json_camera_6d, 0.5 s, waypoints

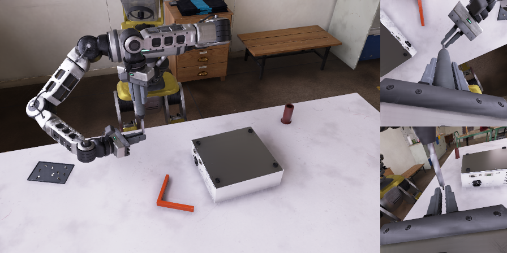R -181 36 1203, 81 -23 53, 56 54 -62, 9. L -173 -96 1097, 0 76 65, -90 -29 34, 30. Base. Camera 1710, 0 -76 -65
{"right": {"position": [-0.181, 0.036, 1.203], "rotation": [0.145, -0.807, -0.573, 0.563, 0.543, -0.622], "gripper": 0.009}, "left": {"position": [-0.173, -0.096, 1.097], "rotation": [-0.446, 0.578, -0.683, -0.895, -0.288, 0.340], "gripper": 0.030}, "base": [0.000, 0.000, 0.000]}

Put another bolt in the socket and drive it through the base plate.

{"right": {"position": [-0.191, 0.039, 1.200], "rotation": [0.145, -0.807, -0.573, 0.564, 0.543, -0.622], "gripper": 0.010}, "left": {"position": [-0.173, -0.099, 1.094], "rotation": [-0.446, 0.578, -0.683, -0.895, -0.288, 0.340], "gripper": 0.000}, "base": [0.000, 0.000, 0.001]}
